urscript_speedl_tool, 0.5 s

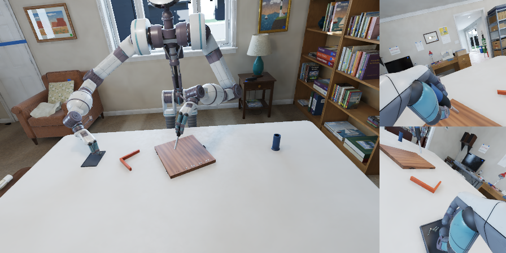R -649 734 1058, 11 99 -2, 66 -9 -75, 0, tips 24 43 134, 27 73 136, 9 55 93. L -104 582 1006, -33 88 -35, 6 39 92, 21, tips 21 -37 153, 33 -80 155, 8 -76 154. Base. Camera 760, -4 49 87, 100 9 0

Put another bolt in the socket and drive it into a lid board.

speedl(in_tool([-0.002, 0.013, 0.001, 0.00, 0.06, -0.66]), a=5) # right
rq_move(255) # right
set_thumb([0.000, 0.000, 0.000]) # right
set_index([0.000, 0.000, 0.000]) # right
set_middle([0.000, 0.000, 0.000]) # right
speedl(in_tool([0.000, 0.000, 0.000, 0.00, 0.00, 0.00]), a=5) # left
rq_move(242) # left
set_thumb([0.000, 0.000, 0.000]) # left
set_index([0.000, 0.000, 0.000]) # left
set_middle([0.000, 0.000, 0.000]) # left
set_base([0.000, 0.000, 0.000])
